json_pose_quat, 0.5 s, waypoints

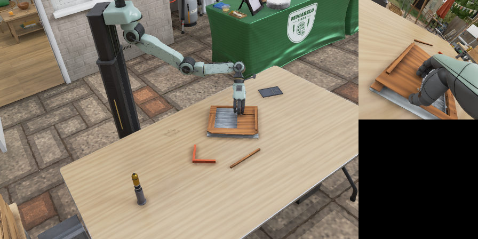R 766 -210 55, 0 -2 -100, -6 -100 2, 67, tips 19 15 149, 27 99 150, 5 103 150, -16 96 146. Base. Camera 675 -1887 1331, -15 76 -63, 99 11 -10
{"arm": {"position": [0.766, -0.210, 0.055], "rotation": [0.009, 0.999, -0.031, -0.002], "gripper": 0.067, "thumb": [0.019, 0.015, 0.149], "index": [0.027, 0.099, 0.150], "middle": [0.005, 0.103, 0.150], "ring": [-0.016, 0.096, 0.146]}, "base": [0.000, 0.000, 0.000]}

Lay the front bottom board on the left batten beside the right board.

{"arm": {"position": [0.767, -0.210, 0.051], "gripper": 0.063, "thumb": [0.019, 0.013, 0.149], "index": [0.027, 0.097, 0.150], "middle": [0.005, 0.097, 0.150], "ring": [-0.016, 0.098, 0.146]}, "base": [0.000, 0.000, -0.001]}
